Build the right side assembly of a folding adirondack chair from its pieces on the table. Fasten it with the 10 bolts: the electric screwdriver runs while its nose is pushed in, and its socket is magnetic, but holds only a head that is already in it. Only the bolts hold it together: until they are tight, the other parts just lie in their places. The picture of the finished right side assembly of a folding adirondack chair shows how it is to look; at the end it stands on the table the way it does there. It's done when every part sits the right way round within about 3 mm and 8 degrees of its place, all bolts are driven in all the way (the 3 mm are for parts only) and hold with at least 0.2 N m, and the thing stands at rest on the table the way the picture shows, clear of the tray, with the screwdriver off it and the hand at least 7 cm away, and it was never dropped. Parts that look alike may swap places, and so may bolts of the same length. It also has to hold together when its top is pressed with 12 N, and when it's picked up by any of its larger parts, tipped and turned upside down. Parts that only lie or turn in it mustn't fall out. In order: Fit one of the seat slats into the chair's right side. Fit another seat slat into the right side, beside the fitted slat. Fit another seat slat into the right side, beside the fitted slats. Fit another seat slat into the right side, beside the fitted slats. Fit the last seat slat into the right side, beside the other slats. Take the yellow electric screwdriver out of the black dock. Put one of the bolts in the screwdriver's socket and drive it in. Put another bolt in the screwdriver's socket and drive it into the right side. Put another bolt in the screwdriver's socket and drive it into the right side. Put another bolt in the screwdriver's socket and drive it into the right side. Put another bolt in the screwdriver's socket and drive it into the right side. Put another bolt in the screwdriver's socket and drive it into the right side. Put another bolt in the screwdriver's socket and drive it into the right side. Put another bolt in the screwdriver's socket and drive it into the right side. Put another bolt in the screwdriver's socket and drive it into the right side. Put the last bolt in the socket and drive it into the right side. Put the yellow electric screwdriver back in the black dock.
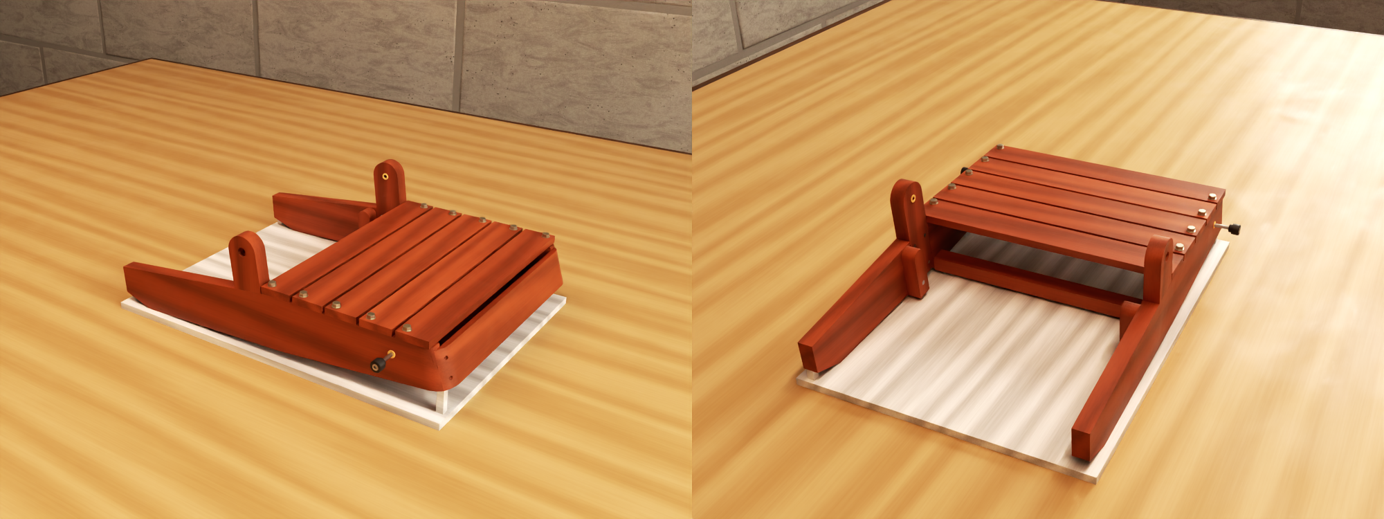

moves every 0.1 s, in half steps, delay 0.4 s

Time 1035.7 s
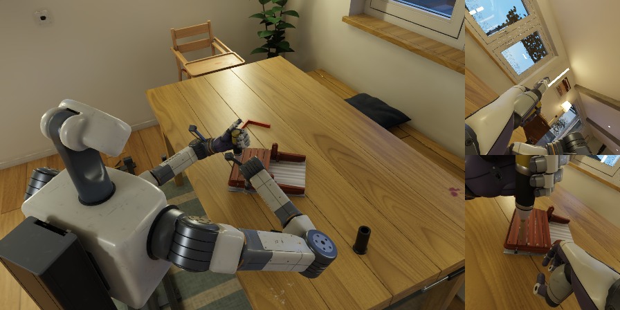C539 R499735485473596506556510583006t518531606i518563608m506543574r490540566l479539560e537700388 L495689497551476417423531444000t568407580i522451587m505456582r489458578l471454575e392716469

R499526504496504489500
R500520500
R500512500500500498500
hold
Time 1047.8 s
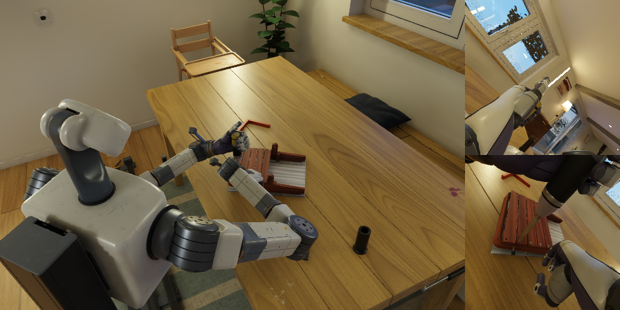C539 R498744490500600500565500576006t518531606i518563608m506543574r490540566l479539560e529702402 L495692498551476418423530444000t568407580i522451587m505456582r489458578l471454575e392716469

L498498498
hold
L500500498
L502502498
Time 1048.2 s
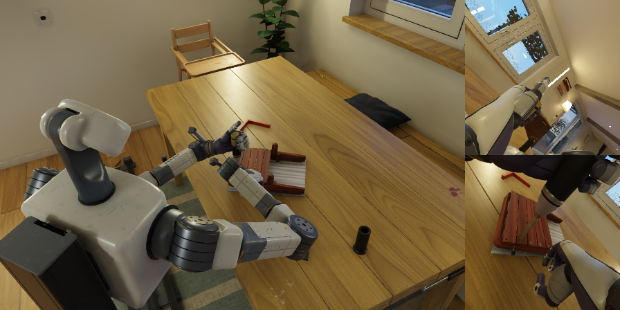C539 R498744490500600500565500576006t518531606i518563608m506543574r490540566l479539560e529702402 L494692498551476417423531444000t568407580i522451587m505456582r489458578l471454575e392716469

L502504498
L502506500
L502506500
hold
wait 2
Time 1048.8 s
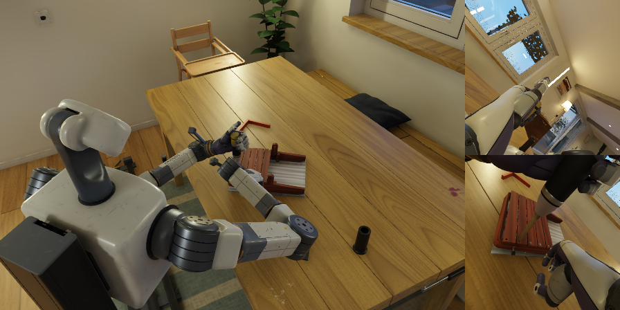C539 R498744490500600500565500576006t518531606i518563608m506543574r490540566l479539560e529702402 L494692497551476417423531444000t568407580i522451587m505456582r489458578l471454575e392716468

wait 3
L500502502
L500500502
L502496502
L504494499
L502492500
L500490498
L500492498
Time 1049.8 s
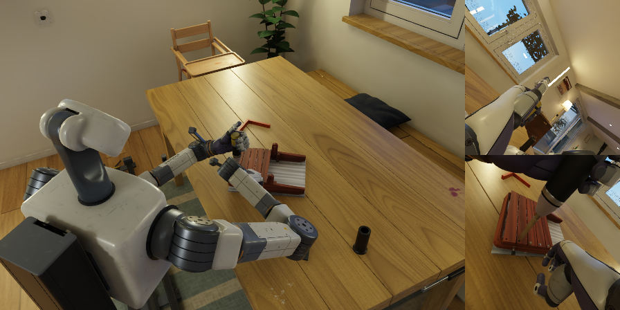C539 R498744490500600500565500576006t518531606i518563608m506543574r490540566l479539560e529702402 L494692497551477417423531444000t568407580i522451587m505456582r489458578l471454575e392716469

hold
hold
hold
hold
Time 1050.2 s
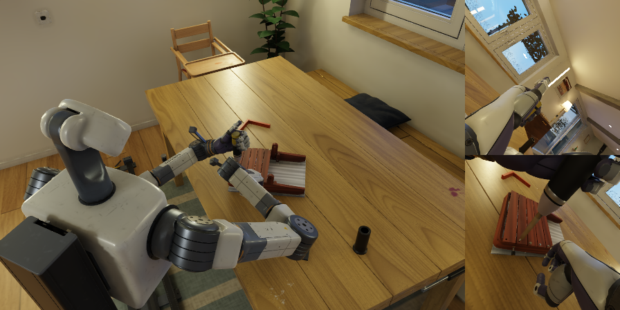C539 R498744490500600500565500576006t518531606i518563608m506543574r490540566l479539560e529702402 L495691498551476417423530444000t568407580i522451587m505456582r489458578l471454575e392716469

hold
hold
hold
hold
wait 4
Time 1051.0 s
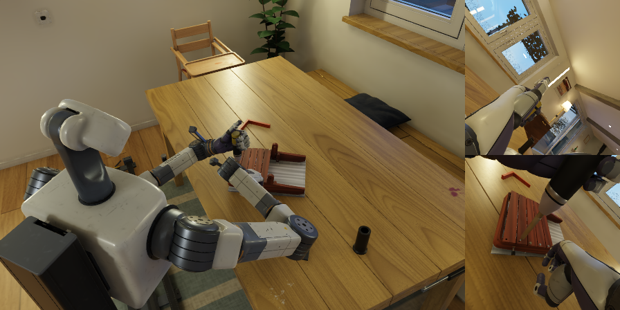C539 R498744490500600500565500576006t518531606i518563608m506543574r490540566l479539560e529702402 L495691497551476417423531444000t568407580i522451587m505456582r489458578l471454575e392716469

hold
hold
hold
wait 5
L498500500
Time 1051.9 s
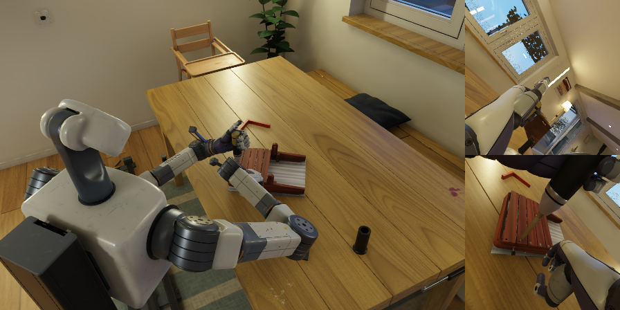C539 R498744490500600500565500576006t518531606i518563608m506543574r490540566l479539560e529702402 L495691497551476417423531444000t568407580i522451587m505456582r489458578l471454575e392716469

L498502498
L498504498
L500504498
hold
hold
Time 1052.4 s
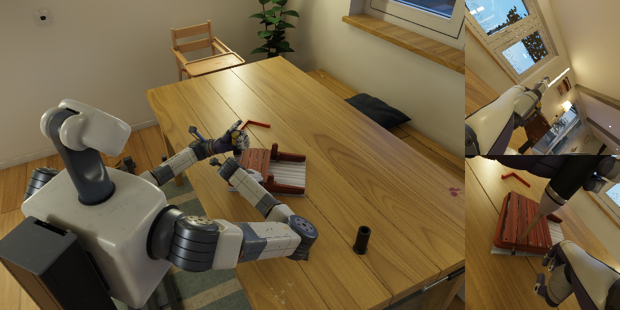C539 R498744490500600500565500576006t518531606i518563608m506543574r490540566l479539560e529702402 L495691497551476417423531444000t568407580i522451587m505456582r489458578l471454575e392716469

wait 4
L500500500
L500502500
L500504500
L500504500
hold
